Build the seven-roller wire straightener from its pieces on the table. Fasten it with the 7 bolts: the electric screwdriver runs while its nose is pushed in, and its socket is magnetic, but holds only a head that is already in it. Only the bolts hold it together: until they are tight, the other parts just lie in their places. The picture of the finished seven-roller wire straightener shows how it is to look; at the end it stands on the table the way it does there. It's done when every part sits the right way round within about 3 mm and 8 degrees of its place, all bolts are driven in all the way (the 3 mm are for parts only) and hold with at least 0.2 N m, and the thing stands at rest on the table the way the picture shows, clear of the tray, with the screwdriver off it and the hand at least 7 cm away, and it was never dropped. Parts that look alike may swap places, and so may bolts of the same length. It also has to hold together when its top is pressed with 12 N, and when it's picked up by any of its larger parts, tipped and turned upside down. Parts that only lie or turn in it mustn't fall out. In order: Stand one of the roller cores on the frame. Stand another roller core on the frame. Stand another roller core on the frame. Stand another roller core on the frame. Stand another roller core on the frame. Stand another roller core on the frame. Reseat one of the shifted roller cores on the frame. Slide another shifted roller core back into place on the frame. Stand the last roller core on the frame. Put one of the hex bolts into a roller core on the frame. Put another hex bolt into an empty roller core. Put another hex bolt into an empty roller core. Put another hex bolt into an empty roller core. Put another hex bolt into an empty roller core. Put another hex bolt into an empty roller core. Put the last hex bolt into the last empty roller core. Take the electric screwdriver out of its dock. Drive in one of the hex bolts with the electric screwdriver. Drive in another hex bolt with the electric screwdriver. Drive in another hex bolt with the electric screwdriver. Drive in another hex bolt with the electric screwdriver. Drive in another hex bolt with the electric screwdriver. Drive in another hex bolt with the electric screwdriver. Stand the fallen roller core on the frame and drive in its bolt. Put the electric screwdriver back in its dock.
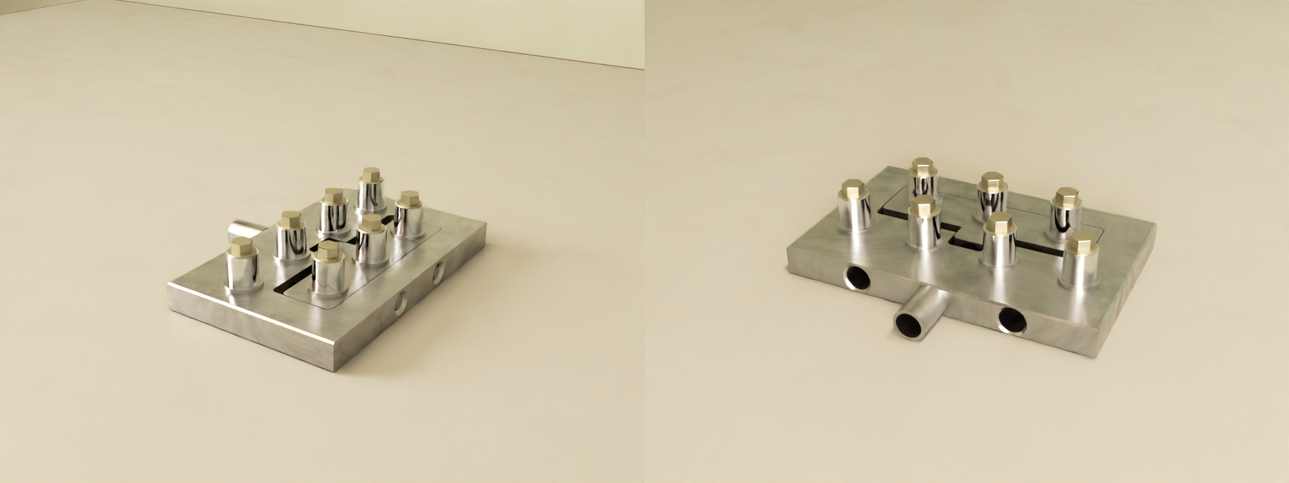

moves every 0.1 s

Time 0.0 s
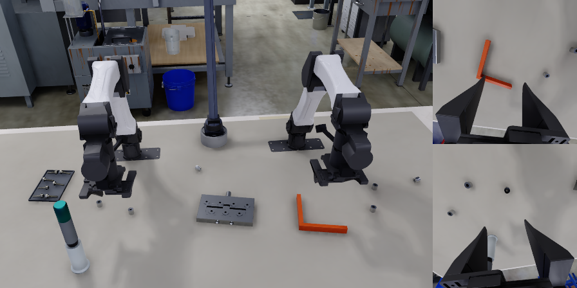C535 R427683452501600500600499508075 L575683463499600499600501508075

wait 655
R501500500 L501500500
R506501502500498500500 L503501500500498500500
R514503506500496500494 L508501499500495500497
R528505513499492500500 L516503498500489499500
R542507519498488500490 L524505497499483499500
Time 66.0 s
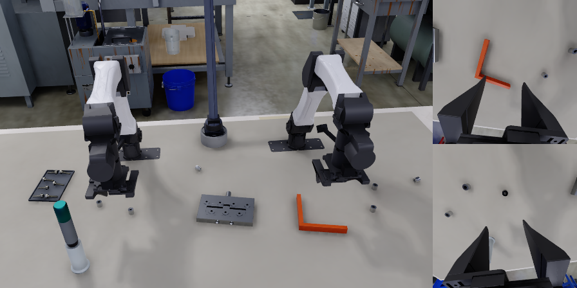C535 R431684454501600501599499512069 L577683463499600499599501512072

R553509525497485500500 L531506497499478498500
R558510530496483500495 L536507496499475498494
R558512534495482500500 L538508497499473498500
R555512538495482500494 L540508497498472497500
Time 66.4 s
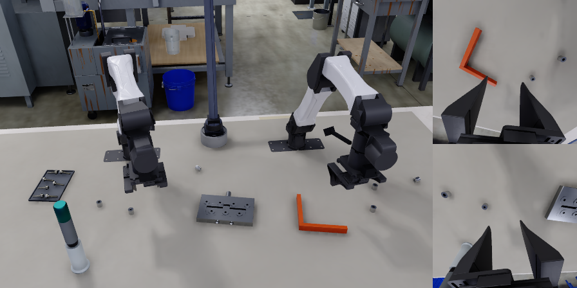C535 R448687464501600500595499531058 L587685463500600499595500533066

R551512541494482500500 L540507499498472497500
R549512545494482499494 L541508500498472497493
R546513548494481499500 L541508501498472497500
R543514552495481498493 L541508502498472497500
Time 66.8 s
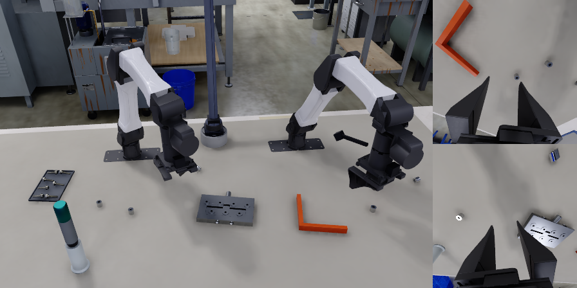C535 R463691479501600498586500552046 L599687464502600499583499556059

R539514555495480498500 L541507504498471497500
R534514557495480498492 L542507506499471497494
R528514558495480497500 L542508508499471497500
R522516554496482497500 L542508509499472497500
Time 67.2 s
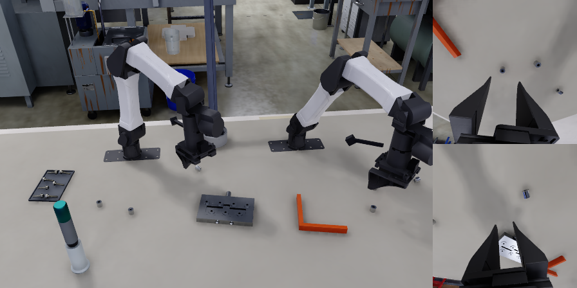C535 R473695498503600496570500571031 L612689466505600499564498577053

R515519543496486497500 L541508511499472496500
R511520530496491497500 L541508512499472496494
R508519516 L541508514498472496500
R508515506497499497500 L541508515499471497500
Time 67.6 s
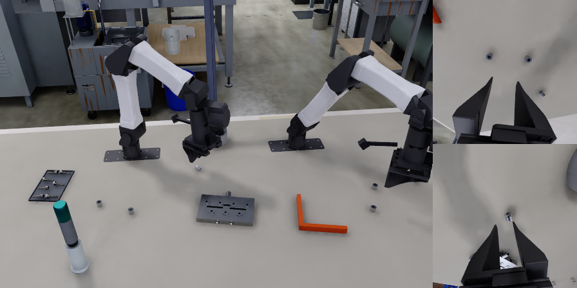C535 R476701511504600496559501581031 L624691471507600499542497591047

R507510499 L540508517499471497500
R506506497 L540508518499471497494
R504504497 L540508520499472496500
L539508521499472496500
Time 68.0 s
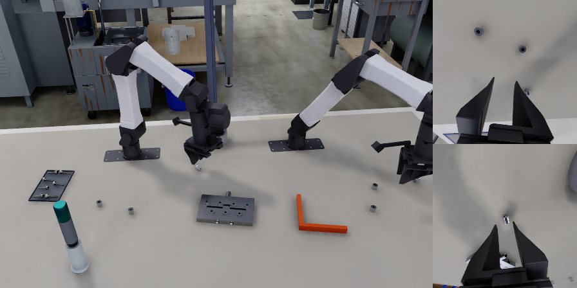C535 R477703511507600495559501581031 L636693477509600501516498599041

L539509523499472496500
L538509525499472496494
L537509527499471496500
L536509528499472496500
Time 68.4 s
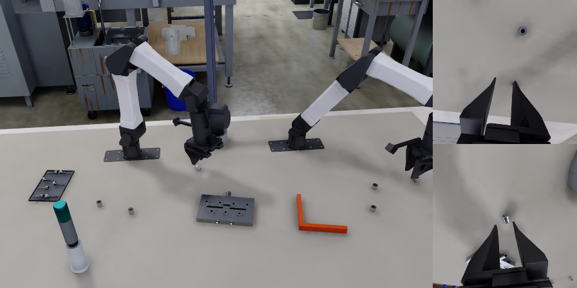C535 R478703511507600494559500581031 L647695485511599503489498599035

L534510527499473496500
L531512525499475497496
L525516520499479497500
L519518513499484497500
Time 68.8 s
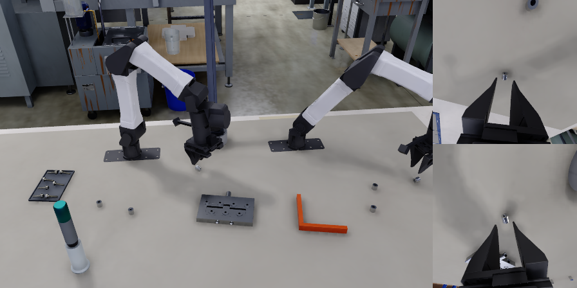C535 R478703511507600494559500581031 L655698493512599505466499594031

L512518507
L509515501
L507511499500497498500
L506507498
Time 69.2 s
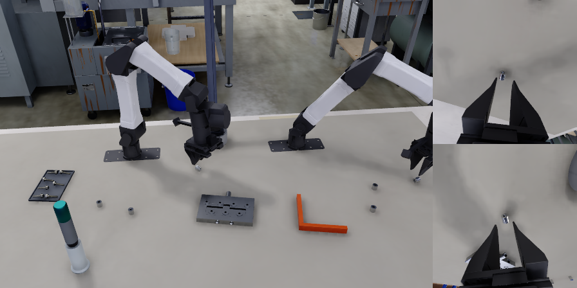C535 R478703511507600494559500581031 L657702495513599506459500591031

hold
hold
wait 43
R501503498
R502506498
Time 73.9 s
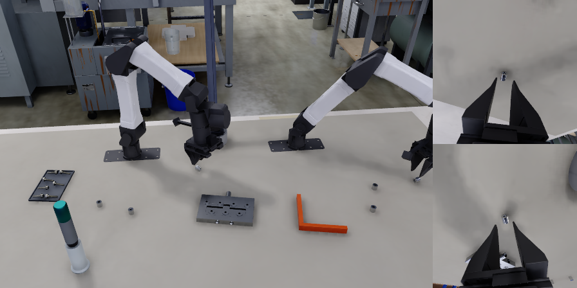C535 R478703511507600494559500581031 L658703495513599506458500591031

R503511497
R504515497
R504517497
R504518497
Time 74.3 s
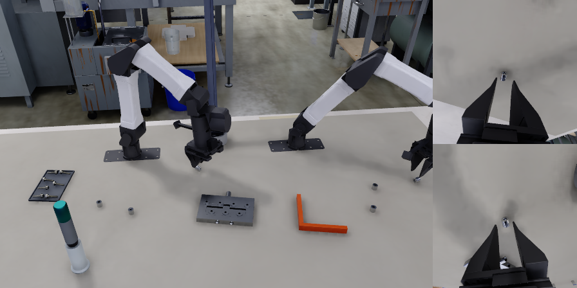C535 R478707511506600495559501581031 L658703495513599506458500591031

R504516497
R504513497
R504509497
hold
